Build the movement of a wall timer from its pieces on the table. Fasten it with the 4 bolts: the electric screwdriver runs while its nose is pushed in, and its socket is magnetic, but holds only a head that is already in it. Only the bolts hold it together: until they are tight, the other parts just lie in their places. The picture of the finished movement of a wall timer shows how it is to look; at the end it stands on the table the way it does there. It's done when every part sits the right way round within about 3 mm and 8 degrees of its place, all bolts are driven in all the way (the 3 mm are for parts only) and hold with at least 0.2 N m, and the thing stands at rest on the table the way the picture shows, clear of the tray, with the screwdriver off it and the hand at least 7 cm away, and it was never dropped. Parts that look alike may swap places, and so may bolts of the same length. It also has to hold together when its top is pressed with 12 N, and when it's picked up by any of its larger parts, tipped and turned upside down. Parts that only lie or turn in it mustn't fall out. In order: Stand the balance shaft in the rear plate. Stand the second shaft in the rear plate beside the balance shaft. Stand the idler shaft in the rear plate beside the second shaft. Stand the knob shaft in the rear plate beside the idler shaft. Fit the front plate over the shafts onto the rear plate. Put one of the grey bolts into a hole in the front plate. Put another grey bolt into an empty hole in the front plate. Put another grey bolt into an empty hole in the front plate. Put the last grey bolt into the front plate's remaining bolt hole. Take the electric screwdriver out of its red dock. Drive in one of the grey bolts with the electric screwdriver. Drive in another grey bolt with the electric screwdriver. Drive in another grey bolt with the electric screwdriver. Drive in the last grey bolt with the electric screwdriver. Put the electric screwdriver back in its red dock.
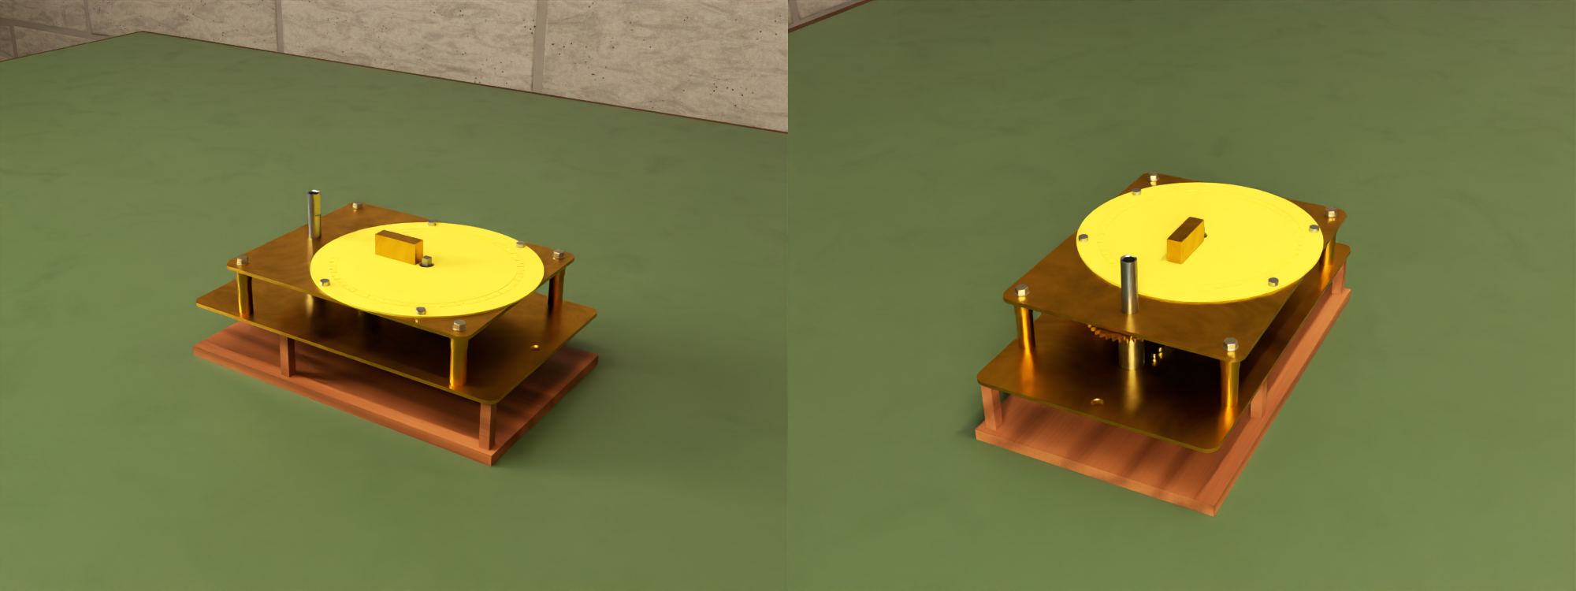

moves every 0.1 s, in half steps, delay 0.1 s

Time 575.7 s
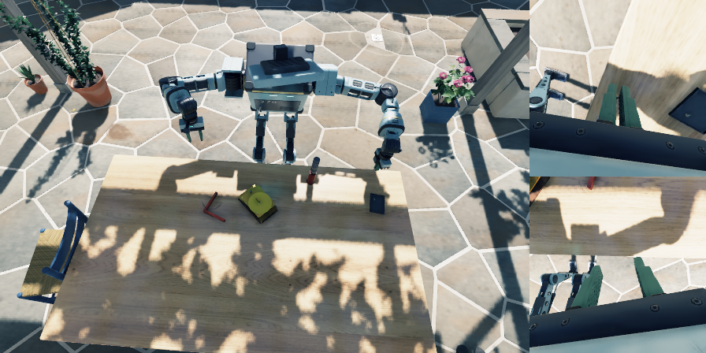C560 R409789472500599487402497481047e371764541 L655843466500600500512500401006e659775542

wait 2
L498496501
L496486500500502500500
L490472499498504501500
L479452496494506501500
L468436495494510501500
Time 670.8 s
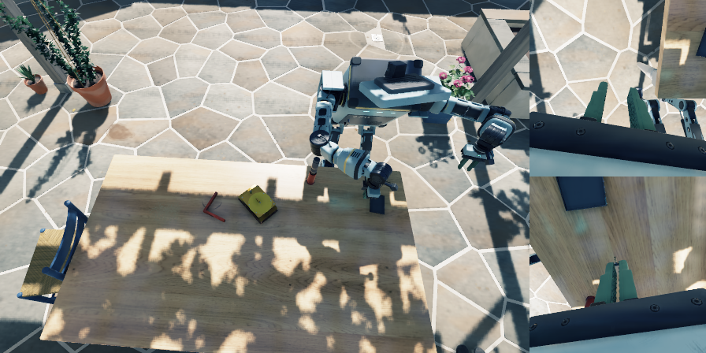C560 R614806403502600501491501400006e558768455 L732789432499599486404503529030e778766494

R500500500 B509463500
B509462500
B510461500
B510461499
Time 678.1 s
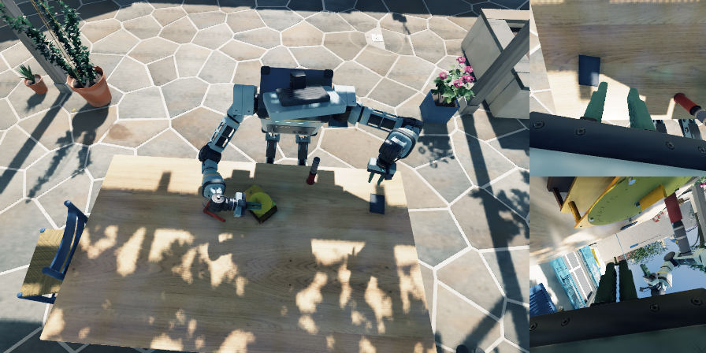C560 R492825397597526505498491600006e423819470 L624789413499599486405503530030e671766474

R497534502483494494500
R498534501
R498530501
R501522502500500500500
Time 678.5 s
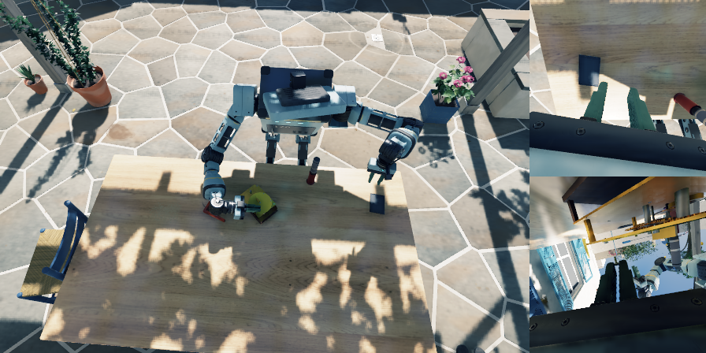C560 R492832397597523505495499600006e425822471 L624789413499599486405503530030e671766474

R500510500
R500504500
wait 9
R501500497
R499502494
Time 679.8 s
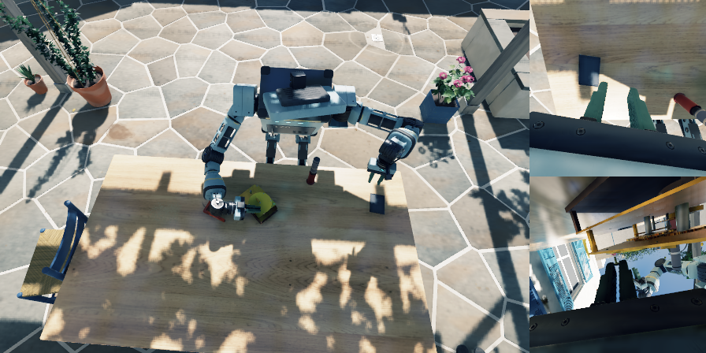C560 R492833397597523505495499600006e426822471 L624789413499599486405503530030e671766474

R498504485
R498506476
R497508474
R498510480
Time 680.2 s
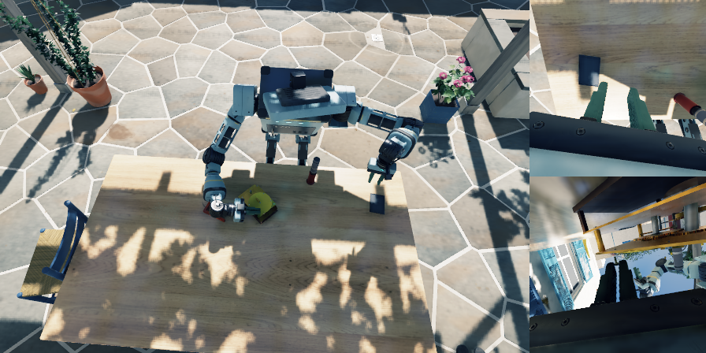C560 R491834393597523505495499600006e428821467 L624789413499599486405503530030e671766474

R499508489
R500506496
hold
hold
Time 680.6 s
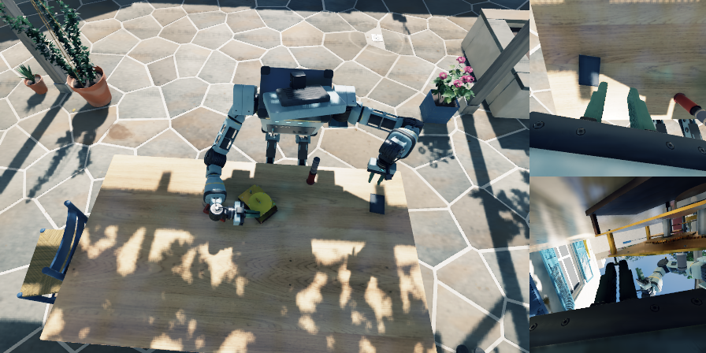C560 R491836391597523505495499600006e429821466 L624789413499599486405503530030e671766474

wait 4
R500502500
R499504498
R499504498
R499504498
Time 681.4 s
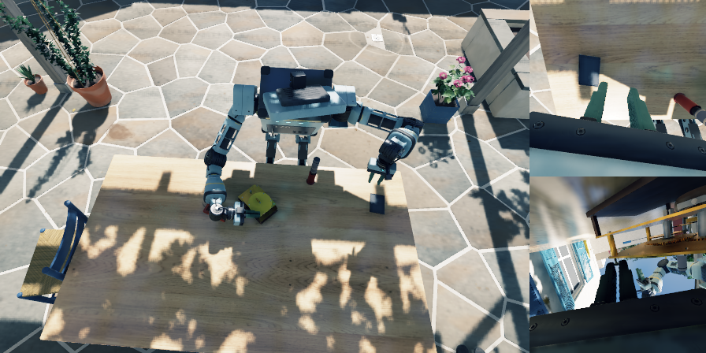C560 R491836391597523505495499600006e430821466 L624789413499599486405503530030e671766474

R499506498
R499500498
hold
hold
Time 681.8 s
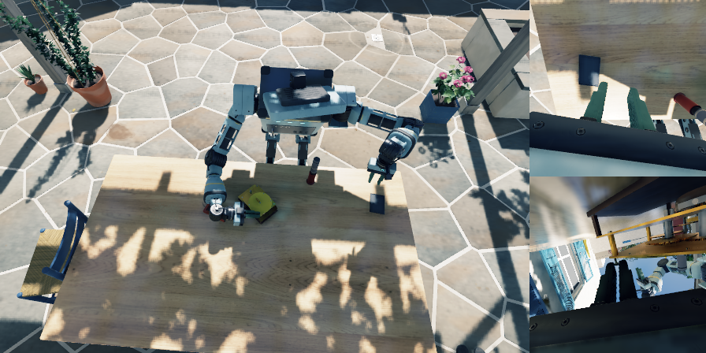C560 R491836391597523505495499600006e430821466 L624789413499599486405503530030e671766474

hold
hold
hold
hold
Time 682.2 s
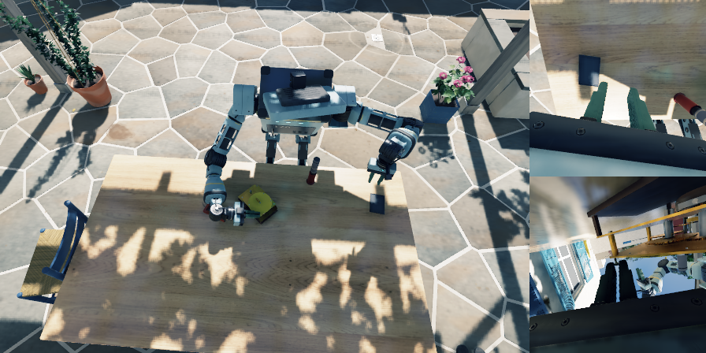C560 R491836391597523505495499600006e430820466 L624789413499599486405503530030e671766474

R498502501498500501500
R499502503
hold
hold
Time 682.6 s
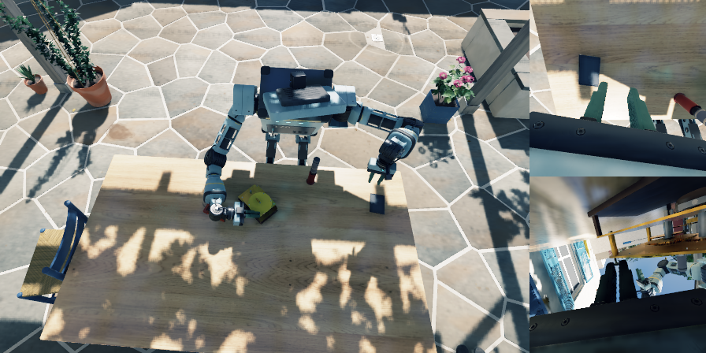C560 R491836391597523505495500600006e429821466 L624789413499599486405503530030e671766474

R500502500
hold
R499500503
hold
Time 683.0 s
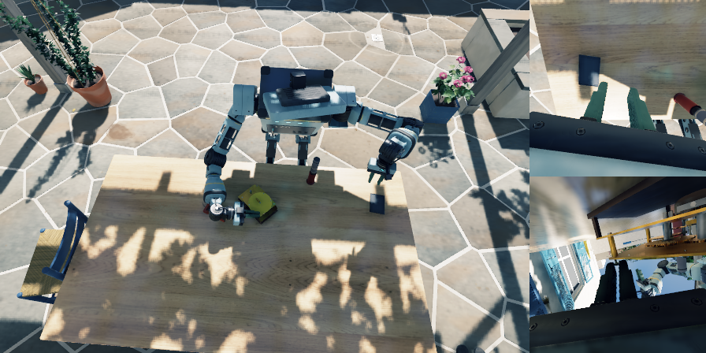C560 R491836391597523505495500600006e429821466 L624789413499599486405503530030e671766474

R498500501
R496500500
hold
R497498499
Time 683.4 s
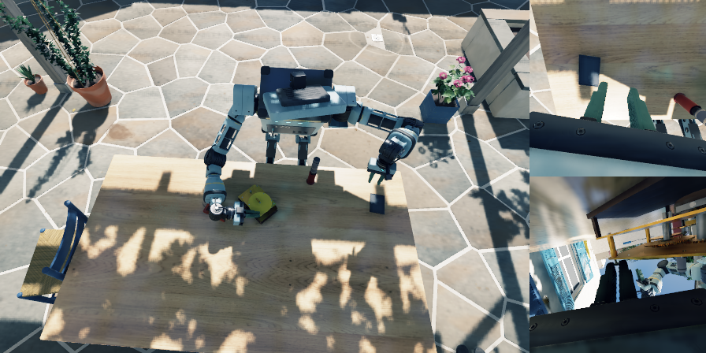C560 R491836391597523505495500600006e429821466 L624789413499599486405503530030e671766474

R499498498
hold
R501498497
hold
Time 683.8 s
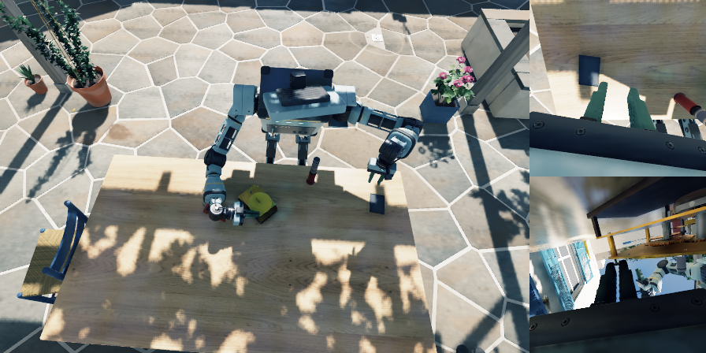C560 R491836391597523505495500600006e429821466 L624789413499599486405503530030e671766474

hold
hold
R501502502
hold
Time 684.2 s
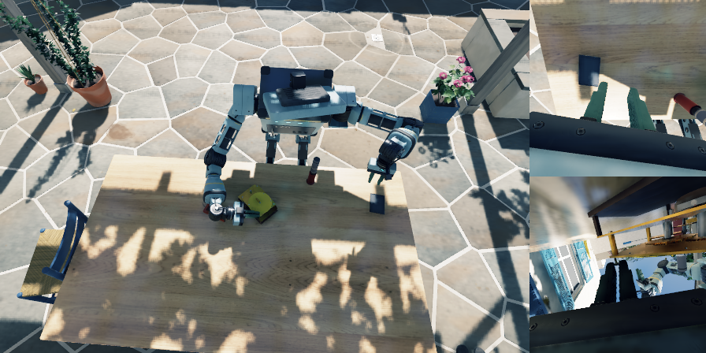C560 R491836391597523505495500600006e429821466 L624789413499599486405503530030e671766474

hold
R498502501
hold
hold
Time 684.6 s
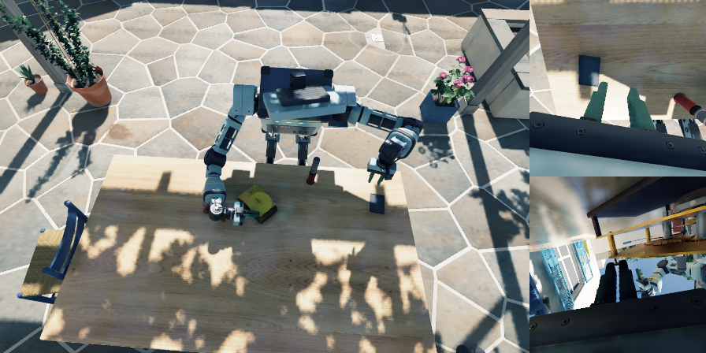C560 R491836391597523505495500600006e429821466 L624789413499599486405503530030e671766474

hold
hold
hold
hold
R499502498
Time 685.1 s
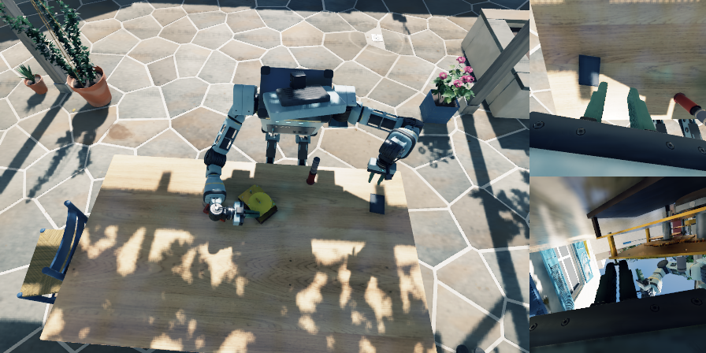C560 R491836391597523505495500600006e429821466 L624789413499599486405503530030e671766474

R500504500
R500504500
R500504500
hold
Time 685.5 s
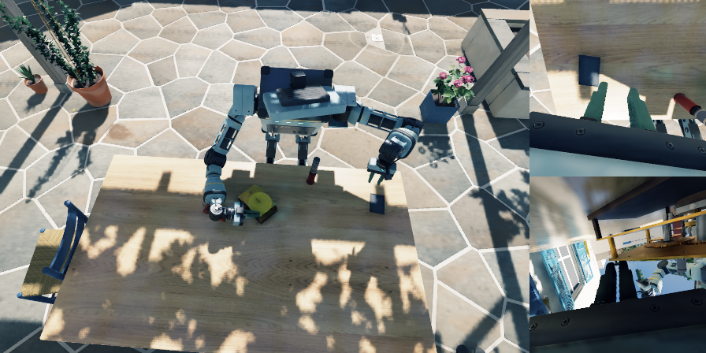C560 R491837391597523505495500600006e429821466 L624789413499599486405503530030e671766474

R500504500
R498504501
hold
R498506501
R500500500
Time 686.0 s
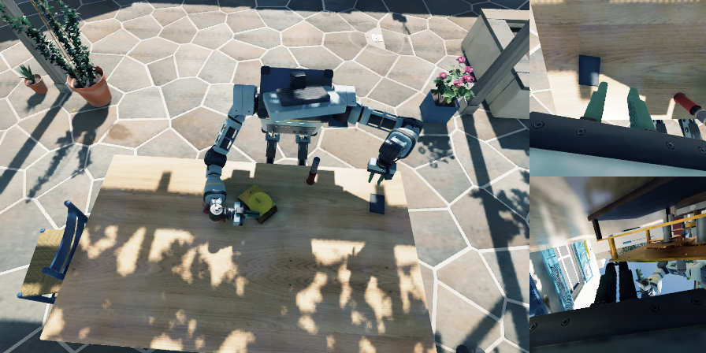C560 R491837391597523505495500600006e429821466 L624789413499599486405503530030e671766474

hold
hold
hold
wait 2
R500500500500500500514
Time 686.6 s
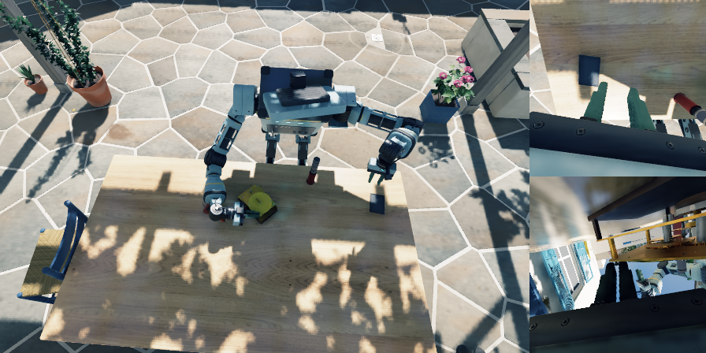C560 R491837391597523505495500600006e429821466 L624789413499599486405503530030e671766474

R500500500500500500508
hold
hold
hold
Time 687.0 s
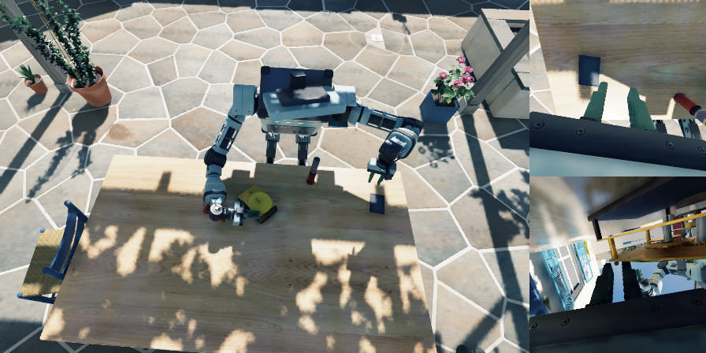C560 R491837391597523505495500600014e429821466 L624789413499599486405503530030e671766474

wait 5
R497498499
R493496499
R486494499
R480490497500500500516
R482480496
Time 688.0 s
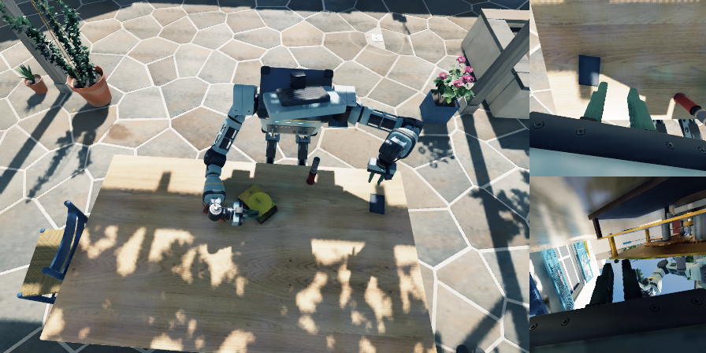C560 R489836391597523505495500600015e428820466 L624789413499599486405503530030e671766474

R485472497
R488474500
R491480500
hold
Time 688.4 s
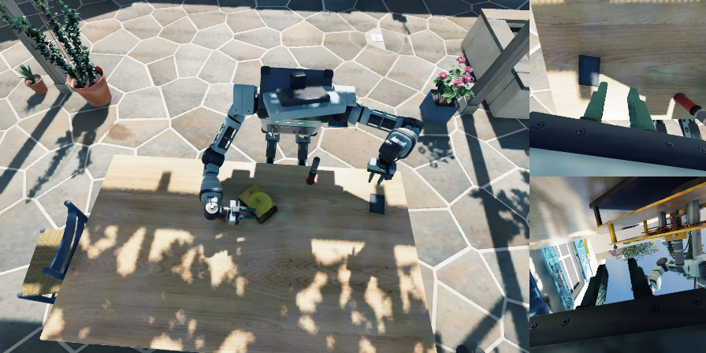C560 R485831391597523505495500600030e426818466 L624789413499599486405503530030e671766474

hold
hold
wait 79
R498498501
R494486501
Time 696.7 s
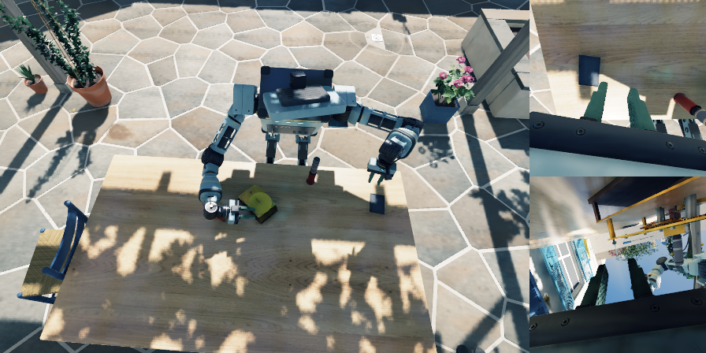C560 R485830391597523505495500600030e426818466 L624789413499599486405503530030e671766474

R487472501
R488476500
hold
hold
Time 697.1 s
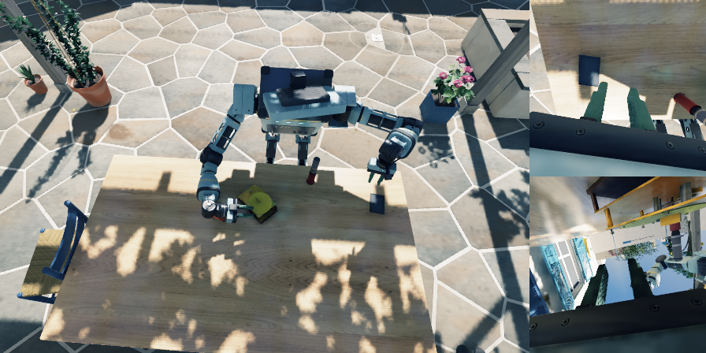C560 R483826391597523505495500600030e425816466 L624789413499599486405503530030e671766474

hold
hold
B498503500
B495510502
B490519503
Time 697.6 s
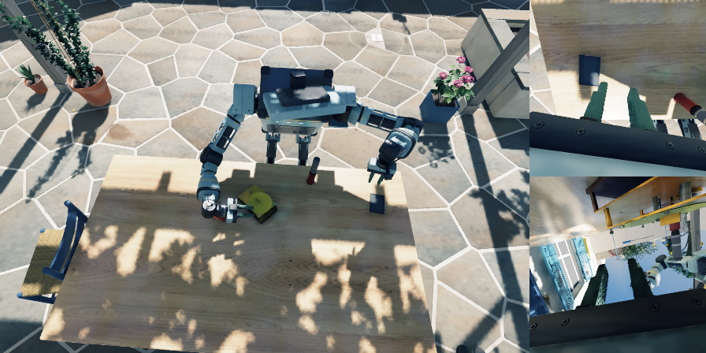C560 R484826391597523505495500600030e426816467 L625789414499599486405504530030e673766475

B486526504
B485528504
B486527504
B489522503
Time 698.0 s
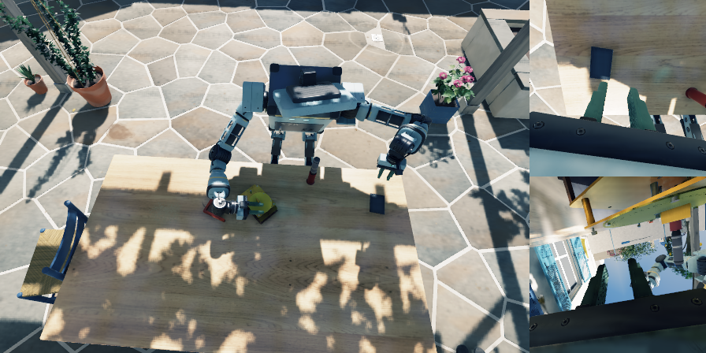C560 R499826396597523506494500600030e439816470 L640789421499599485404503528030e685766482

B493514502
hold
hold
hold
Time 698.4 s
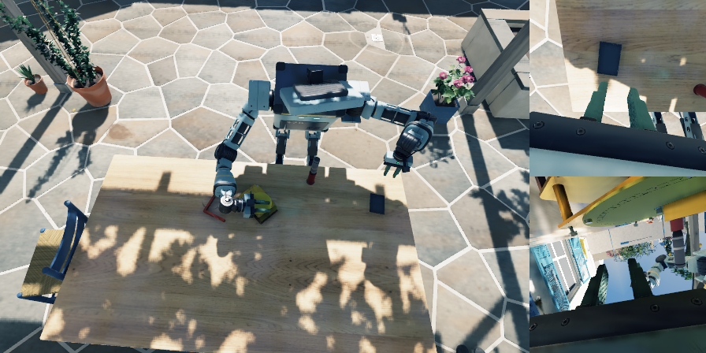C560 R503826398597523506493500600030e443816472 L644789423499599486404503528030e689766484

hold
hold
hold
hold
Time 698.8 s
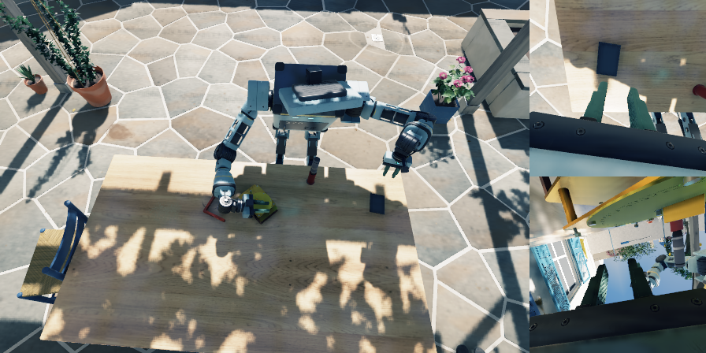C560 R503826397597523506493500600030e443816472 L643789423499599486404503528030e689766484

hold
hold
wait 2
R504498502497500502532
R511494507494498506500
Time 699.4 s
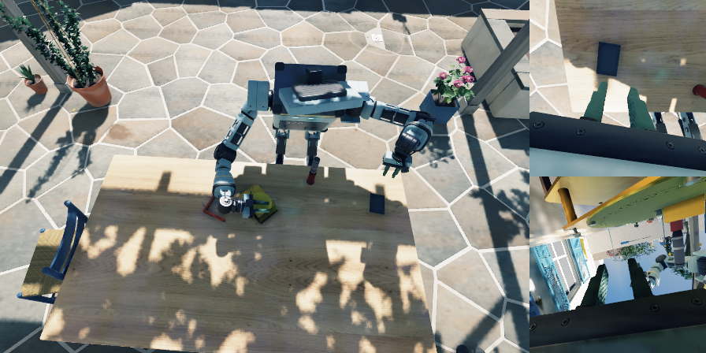C560 R503826398597524506493501600032e443817472 L643789422499599486404503528030e689766484

R522488518486496512500
R533482530479492519500
R544478542473488525500
R555470549467486530500
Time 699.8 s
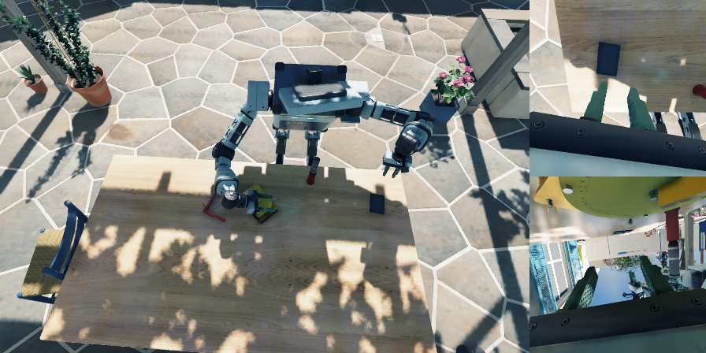C560 R510822404593537507487514598062e439816474 L643789423499599486404503528030e689766484

R561468550465484531500
R560468549465480531500
R557468548468478532500
R559462547469476534500
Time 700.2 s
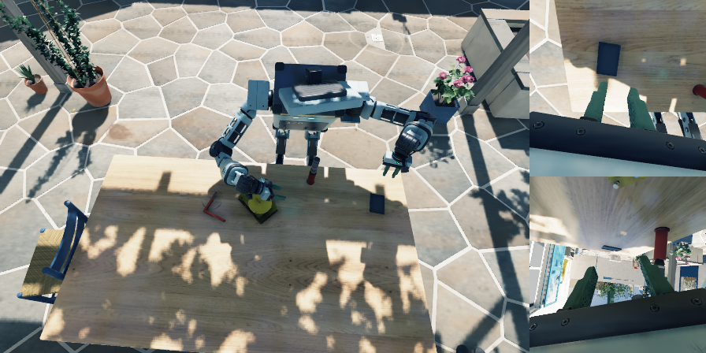C560 R523816415580560506468534589062e438811471 L643789423499599486404503528030e689766484

R558458545470474533500
R554458543472474532500
R552460544475472533500
R554460547476468534500
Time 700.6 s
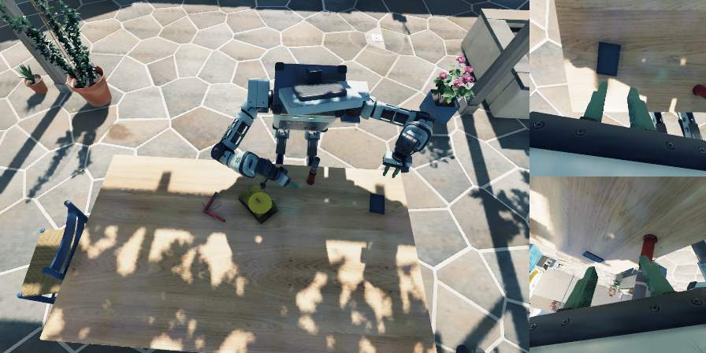C560 R535807425561579505442540571062e445801460 L643789423499599486404503528030e689766484

R553462548478466533500
R552462546479468532500
R552460546482466533500e571420446
R548456548485464534500e566388454
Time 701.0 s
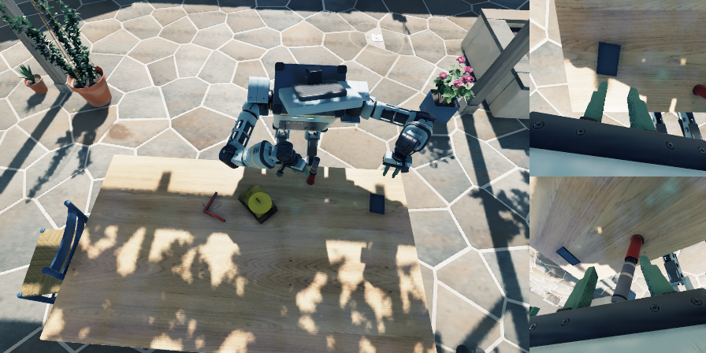C560 R546799435539592504418532547062e459787448 L643789423499599486404503528030e689766484

R547456549488462535500e565368465
R546458548489464534500e572370477
R546466545492466530500e578384488
R545474539493468529500e578396499 Le499504498
